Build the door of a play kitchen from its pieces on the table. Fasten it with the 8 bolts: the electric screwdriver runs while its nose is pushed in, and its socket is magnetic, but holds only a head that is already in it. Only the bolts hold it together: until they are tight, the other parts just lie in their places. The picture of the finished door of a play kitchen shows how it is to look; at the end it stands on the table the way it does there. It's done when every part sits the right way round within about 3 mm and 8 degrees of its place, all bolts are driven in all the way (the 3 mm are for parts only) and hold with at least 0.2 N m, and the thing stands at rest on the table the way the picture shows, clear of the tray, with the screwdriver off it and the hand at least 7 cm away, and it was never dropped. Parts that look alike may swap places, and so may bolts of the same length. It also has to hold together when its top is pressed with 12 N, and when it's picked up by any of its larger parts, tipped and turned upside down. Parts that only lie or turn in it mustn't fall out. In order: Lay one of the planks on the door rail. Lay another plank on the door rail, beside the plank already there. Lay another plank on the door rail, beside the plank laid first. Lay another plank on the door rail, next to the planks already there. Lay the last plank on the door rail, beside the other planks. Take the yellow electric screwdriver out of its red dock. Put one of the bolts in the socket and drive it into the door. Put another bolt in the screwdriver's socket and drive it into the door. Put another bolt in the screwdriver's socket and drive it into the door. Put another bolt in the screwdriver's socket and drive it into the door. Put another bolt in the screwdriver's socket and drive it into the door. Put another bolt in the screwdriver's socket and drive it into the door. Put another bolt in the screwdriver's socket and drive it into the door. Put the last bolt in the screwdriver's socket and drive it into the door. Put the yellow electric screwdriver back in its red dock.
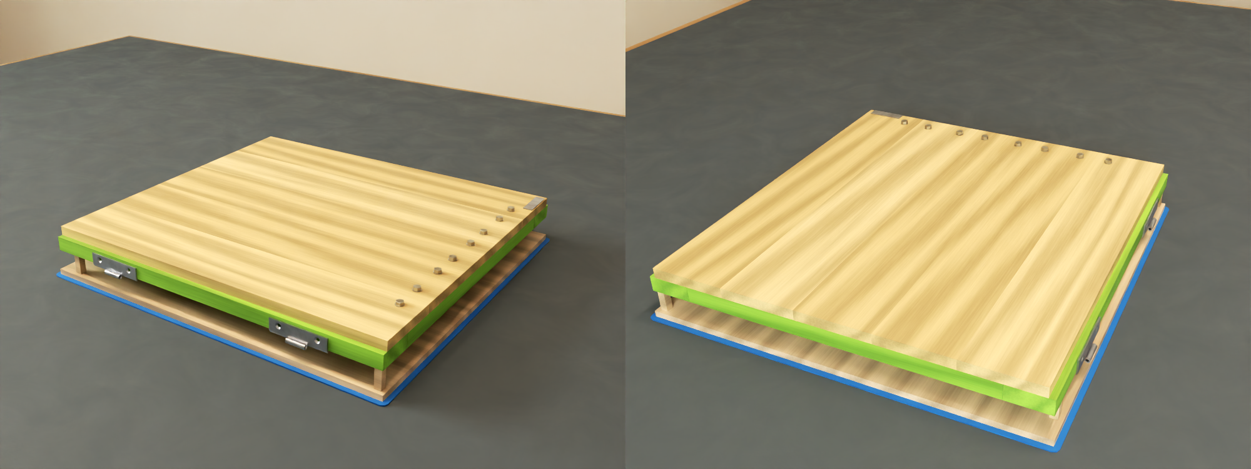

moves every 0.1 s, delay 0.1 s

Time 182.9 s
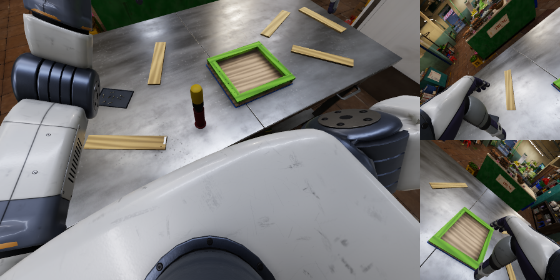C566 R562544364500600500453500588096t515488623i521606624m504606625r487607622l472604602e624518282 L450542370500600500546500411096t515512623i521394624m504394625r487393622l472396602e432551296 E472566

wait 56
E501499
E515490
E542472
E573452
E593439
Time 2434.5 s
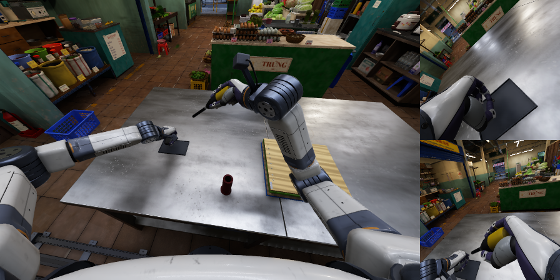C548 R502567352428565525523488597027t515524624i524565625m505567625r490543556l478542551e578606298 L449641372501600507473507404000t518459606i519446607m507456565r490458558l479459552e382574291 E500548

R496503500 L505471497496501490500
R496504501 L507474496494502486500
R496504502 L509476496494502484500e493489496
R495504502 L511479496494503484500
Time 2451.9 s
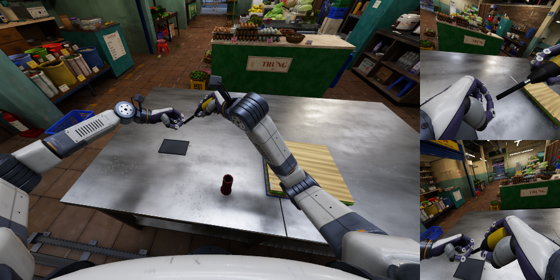C548 R490579356429566526523487596027t515524624i524565625m505567625r490543556l478542551e571611295 L469606364577558472465500406000t518459606i519448607m507456565r490458558l479459552e378576286 E500548

hold
hold
hold
hold
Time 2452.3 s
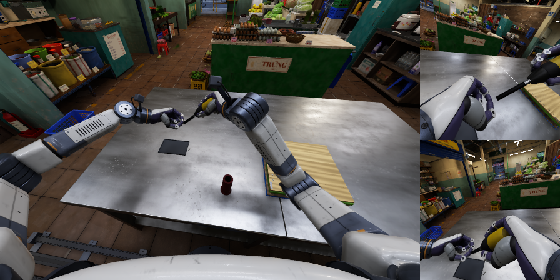C548 R490579356429566526523487596027t515524624i524565625m505567625r490543556l478542551e571611295 L469605364577558472465500406000t518458606i519448607m507456565r490458558l479459552e378576286 E500548

hold
hold
hold
hold
hold
Rt503530489
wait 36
Rm501486494
hold
Ri497488496
Rm500487495
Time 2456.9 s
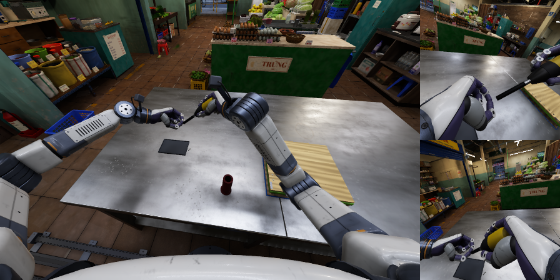C548 R490579356429566526523487596027t515524624i524565625m507567625r490543556l478542551e571611295 L469605364577558472465500406000t518458606i519448607m507456565r490458558l479459552e378576286 E500548

hold
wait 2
Ri499488497
hold
hold
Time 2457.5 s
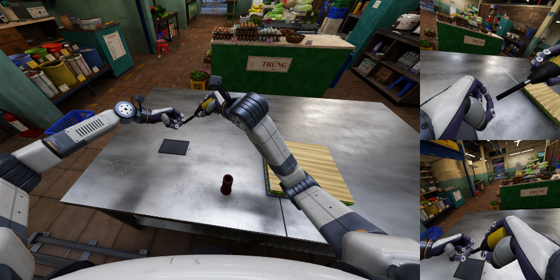C548 R490579356429566526523487596027t515524624i523565626m507567625r490543556l478542551e571611295 L469605364577558472465500406000t518458606i519448607m507456565r490458558l479459552e378576286 E500548

Ri498488496m499486495
Rt504530490
hold
hold
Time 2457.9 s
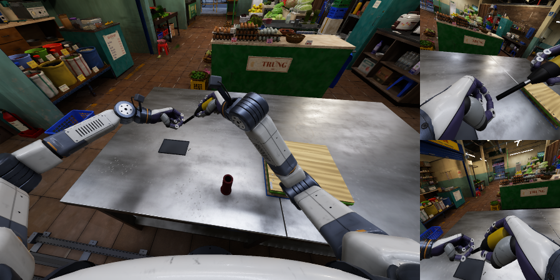C548 R490579356429566526523487596027t515524624i524565626m507567625r490543556l478542551e571611295 L469605364577558472465500406000t518458606i519448607m507456565r490458558l479459552e378576286 E500548

hold
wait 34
Rm499486494
hold
hold
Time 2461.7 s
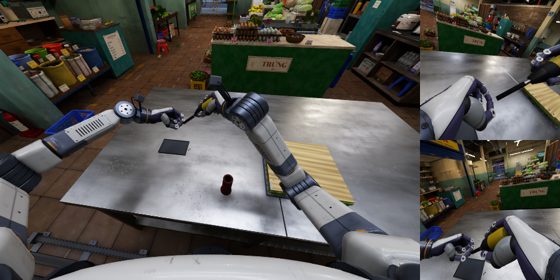C548 R490579356429566526523487596027t516524624i523565625m506567625r490543556l478542551e571611295 L469605364577558472465500406000t518458606i519448607m507456565r490458558l479459552e378576286 E500548

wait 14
Rt503530490
hold
hold
hold
hold
hold
hold
hold
hold
hold
Rt502530490
hold
hold
hold
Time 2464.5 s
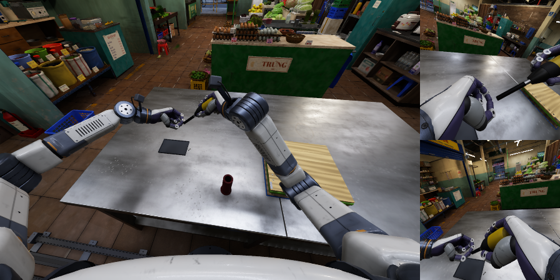C548 R490579356429566526523487596027t515524624i523565625m506567625r490543556l478542551e571611295 L469605364577558472465500406000t518458606i519448607m507456565r490458558l479459552e378576286 E500548

hold
hold
hold
hold
hold
hold
hold
hold
Rm500486495
hold
hold
hold
hold
hold
hold
hold
hold
hold
hold
hold
hold
Rt503530490
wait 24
Rt504530490
hold
hold
hold
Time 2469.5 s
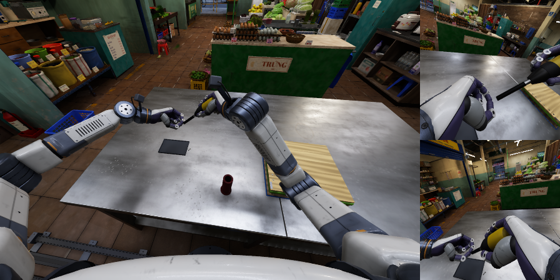C548 R490579356429566526523487596027t515524624i523565625m506567625r490543556l478542551e571611295 L469605364577558472465500406000t518458606i519448607m507456565r490458558l479459552e378576286 E500548

hold
hold
hold
hold
hold
hold
hold
Rt503530490
hold
hold
hold
hold
Ri499489497
hold
hold
hold
hold
hold
hold
hold
hold
Ri498488496
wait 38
R501499500 L499500500
R508492497 L494504501501500502500t500499499i500500499m500500502r500500501l500500501
R516484494 L489508503501499505500t500504500i500496501r500502503
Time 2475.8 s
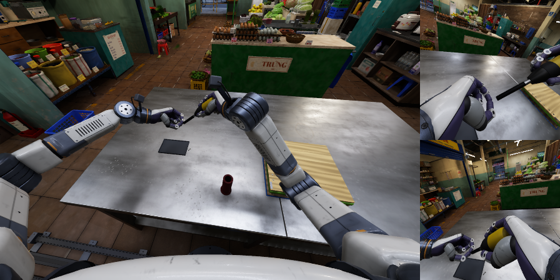C548 R491579356429566526523487596027t515524624i524565625m506567625r490543556l478542551e572611295 L469606364577558472465500406000t518458606i519448607m507456565r490458558l479459552e378576286 E500548

R521476491 L491512502502496509500t499507500i499493501m500501507r500502507l501502505
R524474490 L497514500503494514500t500507500i499493501m500500504l500501503
R525473491 L501515498504493517500m499500506
R525474492e515486507 L502514498504493517500m499500502r500500502l500500502
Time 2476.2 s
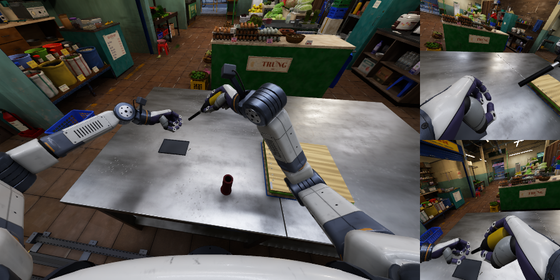C548 R500570353429566526523487596027t515524624i524565625m506567625r490543556l478542551e577607298 L465612365568570479471499404001t518465606i518441608m507456570r490460564l479460556e377571286 E500548

R522476493 L502514499504494517500m500500502
R519479493 L502515499504494517500m500500502
R512487496 L503515498504493517500l500500502e506489510
L503516498504493517500
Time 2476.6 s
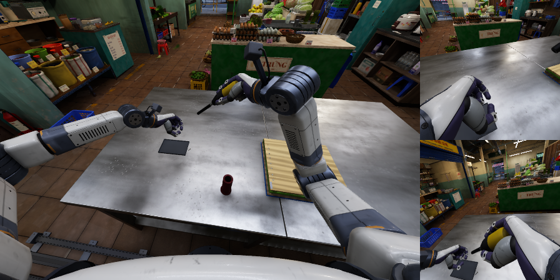C548 R508560350429566526523487596027t515524624i524565625m506567625r490543556l478542551e581602300 L465619365550586488481498402003t518466606i518439608m506457573r490460566l479460558e378566289 E500548

L503515499505493518500l500501501
L503516500504493518500
L503516500504493517500
R500499499 L503517499504493517500
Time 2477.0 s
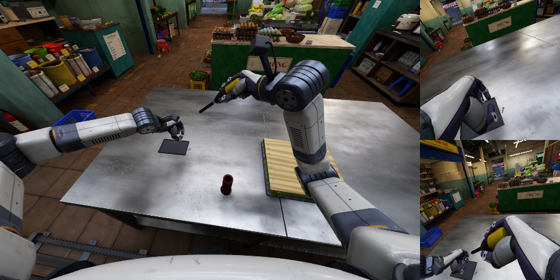C548 R509560350429566526523487596027t515524624i524565625m506567625r490543556l478542551e581602300 L466626365528596498491500400003t518466606i518439608m506457574r490460566l479461559e383566294 E500548

L503518498504494517500
L503520499504494517500e522506517
L502525500503495513500
L501528500502497508500
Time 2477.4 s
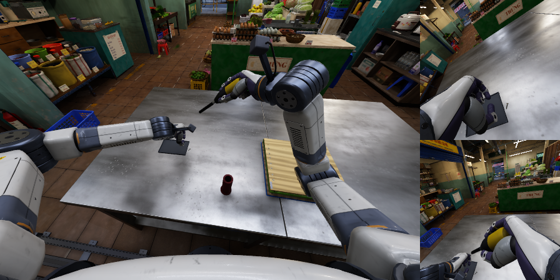C548 R509560350429566526523487596027t515524624i524565625m506567625r490543556l478542551e581602300 L466634365505600505500505400003t518466606i518439608m506457574r490460566l479461559e391570301 E500548

L500528500501498504500
L500524500e506510502
L500515500
hold
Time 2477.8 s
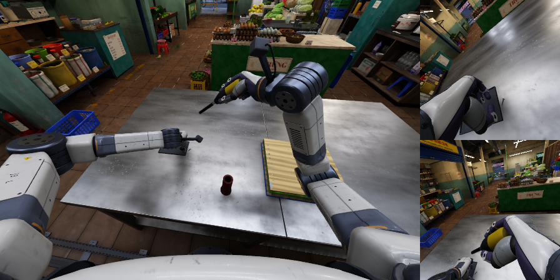C548 R509560350429566526523487596027t515524624i524565625m506567625r490543556l478542551e581602300 L466645365499600506502506400003t518466606i518439608m506457574r490460566l479461559e395574302 E500548

hold
hold
Ri497488496
hold
hold
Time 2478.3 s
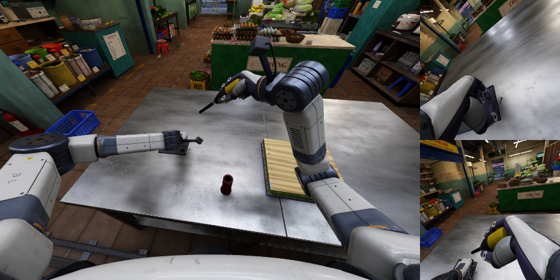C548 R509560350429566526523487596027t515524624i523565625m506567625r490543556l478542551e581602300 L466646365499600506502506400003t518466606i518439608m506457574r490460566l479461559e394574302 E500548

hold
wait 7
Rt502530490
hold
hold
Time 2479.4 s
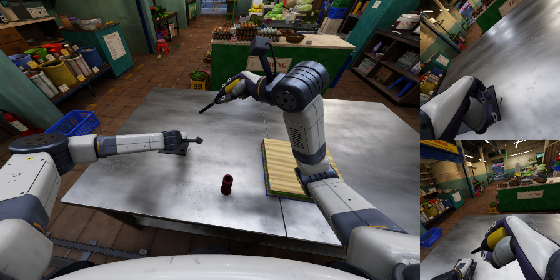C548 R509560350429566526523487596027t515524624i523565625m505567625r490543556l478542551e581602300 L466646365499600506502506400003t518466606i518439608m506457574r490460566l479461559e394574302 E500548

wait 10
Ri499488497
hold
hold
Ri498488496
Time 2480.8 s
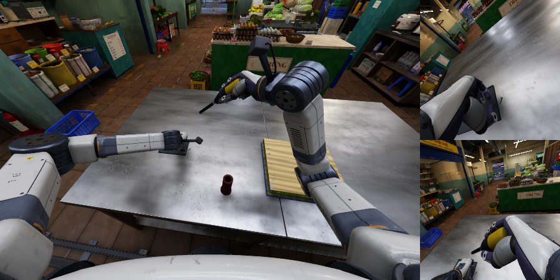C548 R509560350429566526523487596027t515524624i523565626m505567625r490543556l478542551e581602300 L466646365499600506502506400003t518466606i518439608m506457574r490460566l479461559e394574302 E500548

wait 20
Rt504530489
hold
hold
hold
hold
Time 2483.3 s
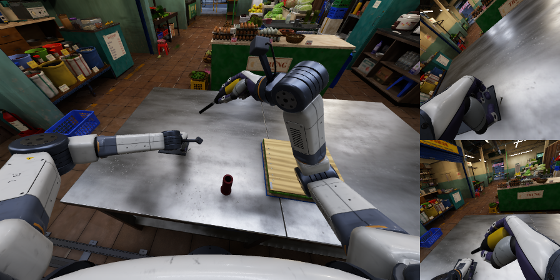C548 R509560350429566526523487596027t515524624i523565626m505567625r490543556l478542551e581602300 L466646365499600506502506400003t518466606i518439608m506457574r490460566l479461559e394574302 E500548

hold
hold
hold
hold
hold
hold
hold
hold
hold
Rt502529489
Rt502529490
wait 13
L500500500
L502501503500502500500
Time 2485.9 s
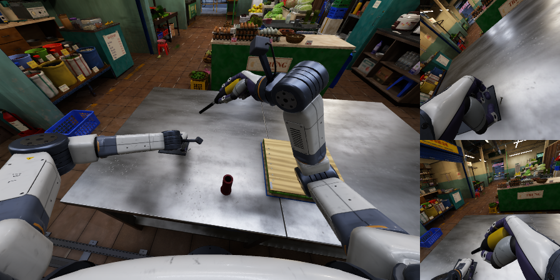C548 R509560350429566526523487596027t515524624i523565626m505567625r490543556l478542551e581602300 L466646365499600506502506400003t518466606i518439608m506457574r490460566l479461559e394574302 E500548

L504502508499504500500
L505503510498504500500
L505503510498504500500
L505503510499504500500
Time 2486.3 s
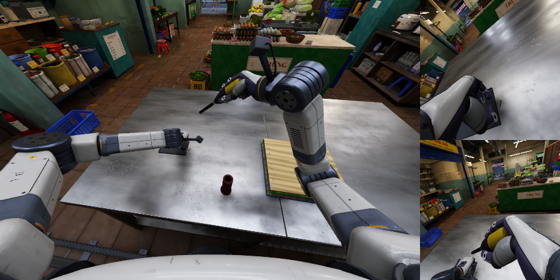C548 R509560350429566526523487596027t515524624i523565626m505567625r490543556l478542551e581602300 L468647368500600504497504400003t518466606i518439608m506457574r490460566l479461559e397574303 E500548

L505502511499505500500
Rt503529490 L505502510498505500500
L505502510498504500500
L504503509499504500500
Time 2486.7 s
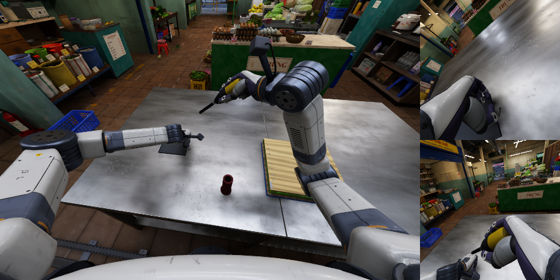C548 R509560350429566526523487596027t515524624i523565626m505567625r490543556l478542551e581602300 L470648372500600502490502401003t518466606i518439608m506457574r490460566l479461559e400574305 E500548

L503503507499503500500
L502504504
L502504502500501500500
L500503501
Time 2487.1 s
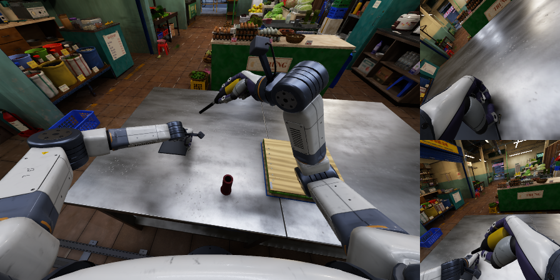C548 R509560350429566526523487596027t515524624i523565626m505567625r490543556l478542551e581602300 L471649375500600500487500401003t518466606i518439608m506457574r490460566l479461559e402574306 E500548

hold
hold
L500500499
hold
hold
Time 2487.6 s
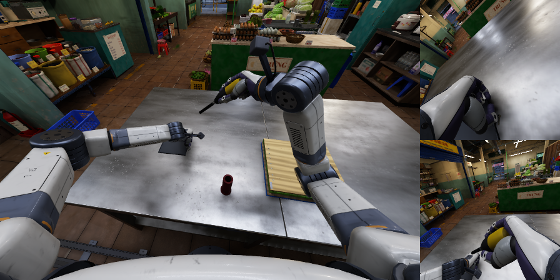C548 R509560350429566526523487596027t515524624i523565626m505567625r490543556l478542551e581602300 L471650375500600501486500401003t518466606i518439608m506457574r490460566l479461559e402575306 E500548

L500500500
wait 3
L500501500
L500502500
L500503500
L500503500
L500503500
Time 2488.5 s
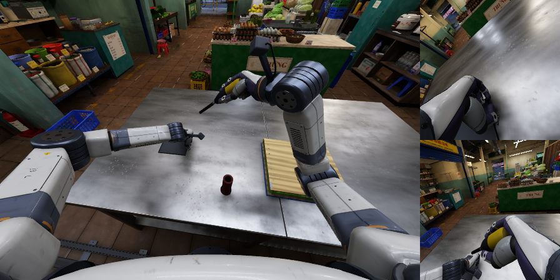C548 R509560350429566526523487596027t515524624i523565626m505567625r490543556l478542551e581602300 L471651375500600501486500401003t518466606i518439608m506457574r490460566l479461559e402575306 E500548

L500503500
L499503500
L499503500
L499503500
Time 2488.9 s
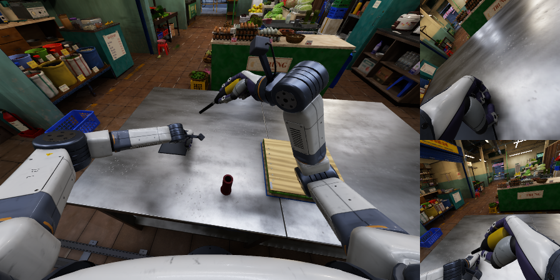C548 R509560350429566526523487596027t515524624i523565626m505567625r490543556l478542551e581602300 L471652375500600501486501401003t518466606i518440608m506457574r490460566l479461559e402576306 E500548

L500500500
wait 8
Li499500501
hold
L498500500
L497501500499499501500
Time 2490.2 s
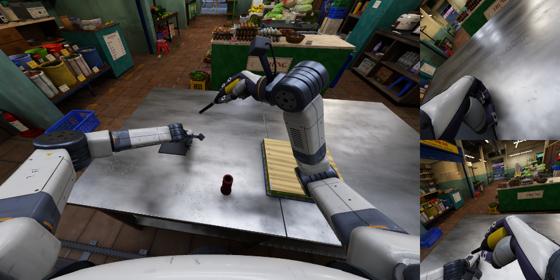C548 R509560350429566526523487596027t515524624i523565626m505567625r490543556l478542551e581602300 L471652375500600501486501401003t518466606i518440608m506457574r490460566l479461559e402576306 E500548

L495502501499498501500
L493502502500497500500
L491502503500496500500
L490502504500495500500t499500501
